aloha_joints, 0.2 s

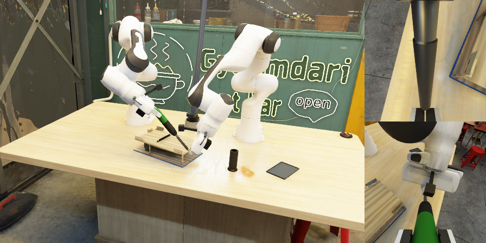R joints 18 25 4 99 60 65 -126, 633 8 288, -20 78 -59, 92 36 16, 30. L joints -12 24 30 127 37 24 -98, 607 156 129, 8 -47 -88, -99 -17 0, 2. Camera 1814 463 717, -90 -27 -34, -29 96 3
[-0.213, 0.427, 0.530, 2.210, 0.640, 0.417, -1.716, 0.02, 0.319, 0.433, 0.065, 1.733, 1.047, 1.131, -2.204, 0.38]

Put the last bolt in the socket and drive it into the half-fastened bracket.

[-0.214, 0.427, 0.530, 2.210, 0.640, 0.417, -1.716, 0.00, 0.319, 0.436, 0.067, 1.732, 1.050, 1.130, -2.205, 0.00]
